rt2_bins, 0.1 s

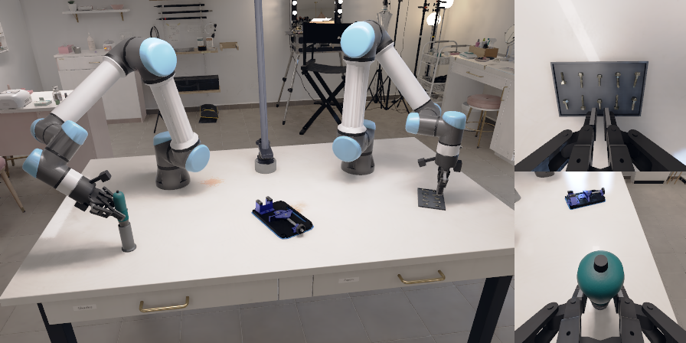R 522 -540 144, 0 74 -68, 100 0 0, 35. L 392 625 54, 0 0 -100, -90 44 0, 10. Camera 1625 -211 785, -89 9 -44, 12 99 -3

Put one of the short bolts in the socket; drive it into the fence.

0 128 128 128 128 128 128 180 125 121 126 128 128 127 225
